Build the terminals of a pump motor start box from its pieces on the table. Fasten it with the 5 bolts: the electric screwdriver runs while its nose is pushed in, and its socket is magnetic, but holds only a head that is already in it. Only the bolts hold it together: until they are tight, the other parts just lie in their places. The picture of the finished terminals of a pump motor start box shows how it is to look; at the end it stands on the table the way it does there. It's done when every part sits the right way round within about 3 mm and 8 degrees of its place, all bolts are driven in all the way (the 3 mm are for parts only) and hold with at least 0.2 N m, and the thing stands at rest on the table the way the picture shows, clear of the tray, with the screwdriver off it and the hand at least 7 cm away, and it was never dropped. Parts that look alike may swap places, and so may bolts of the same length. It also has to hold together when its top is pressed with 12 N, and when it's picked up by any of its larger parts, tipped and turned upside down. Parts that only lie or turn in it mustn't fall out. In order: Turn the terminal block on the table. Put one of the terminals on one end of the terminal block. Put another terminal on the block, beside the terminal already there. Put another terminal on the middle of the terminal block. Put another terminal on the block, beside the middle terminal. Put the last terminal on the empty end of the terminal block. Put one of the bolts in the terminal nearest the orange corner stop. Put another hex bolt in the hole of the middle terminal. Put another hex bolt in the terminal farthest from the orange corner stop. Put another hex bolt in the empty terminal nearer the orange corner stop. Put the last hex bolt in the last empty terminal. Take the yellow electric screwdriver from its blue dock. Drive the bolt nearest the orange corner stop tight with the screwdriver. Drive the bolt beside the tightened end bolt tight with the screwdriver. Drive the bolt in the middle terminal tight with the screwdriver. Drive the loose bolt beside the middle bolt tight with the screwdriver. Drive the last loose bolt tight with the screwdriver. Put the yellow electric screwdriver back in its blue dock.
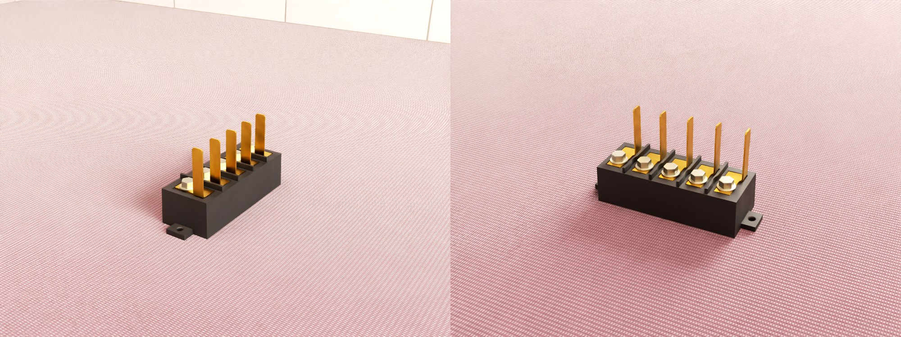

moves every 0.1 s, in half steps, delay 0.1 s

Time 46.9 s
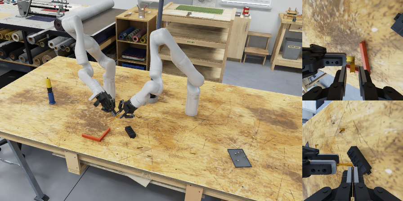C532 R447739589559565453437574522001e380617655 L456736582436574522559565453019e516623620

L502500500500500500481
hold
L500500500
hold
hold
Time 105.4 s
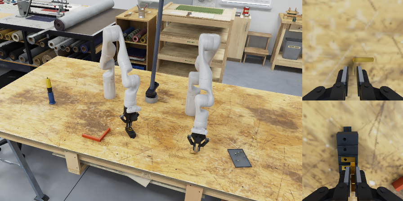C532 R470757583494600502410495458006e445623631 L573768539497599487403500526013e579617582

R502502498
L500502500
R502502498498500498500
R502502500499500494500
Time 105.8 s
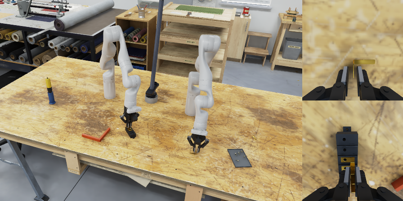C532 R470757583494600501410495457006e446623631 L573768539497599487403500526013e579617581

R502502500499500492500
R500504500499500492500
R500504500499500494500
hold
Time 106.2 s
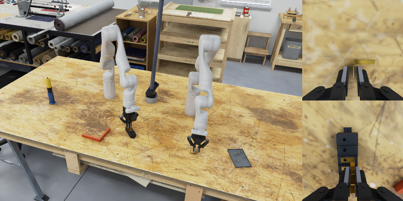C532 R470757583499600500409499458006e442622631 L573768539497599487403500526013e579617581

R502502500500500498500
L500500500500500500487
hold
hold
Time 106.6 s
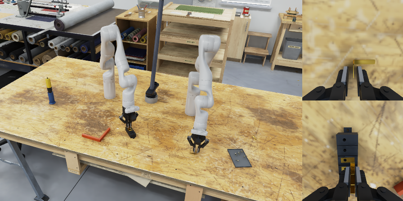C532 R470757583499600500409500458006e441622631 L573768539497599487403500526009e579617581

hold
hold
hold
hold
hold
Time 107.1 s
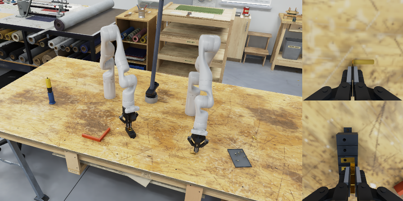C532 R470757583499600500409500458006e441622631 L573768539496599486403500526001e579617581

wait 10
R502502502500500500515
R502502502500500500508
hold
hold
hold
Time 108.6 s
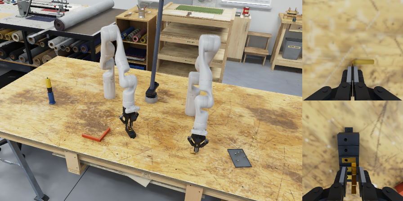C532 R470757583499600500409500458015e442622631 L573768539496599486403500526001e579617581

R498498498 L500496500
R498494498 L500492500
R500486498 L498480500
R502476500 L494468503500500502500
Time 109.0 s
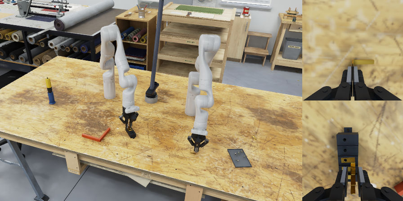C532 R470757583499600500409500458015e441622631 L573767539497599487403500526001e579616583

R500466500500498498500 L479458508503500506500
R500460498498496496500 L464458516507502511500
R501456494495488489500 L439464524509504515500
R507454493492478481500 L422472530512504521500
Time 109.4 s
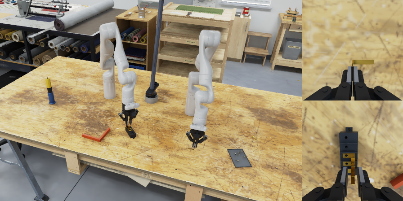C532 R470749582502600499411501455015e437617636 L568759542491599489404494526001e582611590

R507458491489470475500e412480517 L420478532512504523500
R511464489485464470500e387492508 L429478529512504521500
R509464487481462468504e375502505 L431482529510504521500
R509466487479464468500e371514503 L435484525510502519500
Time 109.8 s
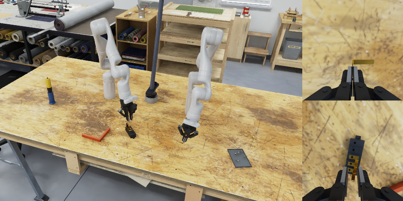C532 R472741580521598492424511435015e417615639 L551754548477597498407478528001e585611591

R509468489479466470500e367526500 L441486526510502519500
R509468489477466469500 L441484524508502519500
R511466487473464469500e371546499 L437482530510502521500
R512468485469464469500 L430480533510504521500
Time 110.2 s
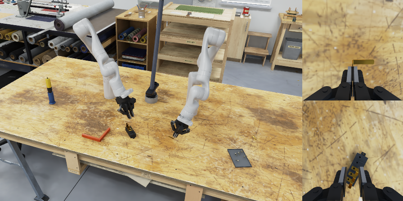C532 R474733578543589484446511416019e391621639 L538750554464593504411465528001e588611590

R516474486471470471500 L422480536512504523500
R520488486476478477500 L411480541511504527500
R523504488484486484500 L405478540513504529500
R523516490491492491500 L403476540513504529500
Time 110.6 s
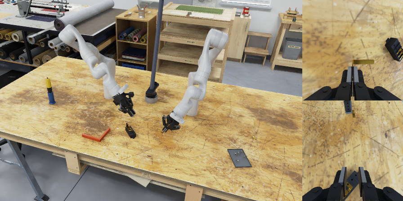C532 R478729575561576478465501406019e375632637 L521746562449585513419448527001e592615586

R519518494 L406476536513504528500
R512512499 L412478537511502527500
R502506498 L428482531510502523500
L449486523506502517500
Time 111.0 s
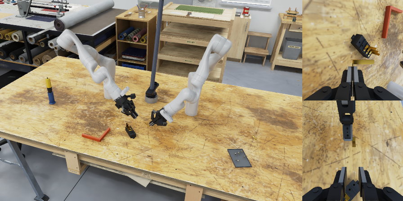C532 R481732574564574478467500405019e376635634 L501741571435573522431431523001e595621577

L469492511505500511500
L483498504
hold
L500500500500500502500
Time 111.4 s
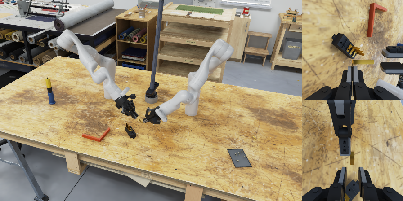C532 R481732574564574478467500405019e376635634 L496740573430568524436426522001e596624574

hold
hold
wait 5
R502502500
R504504498
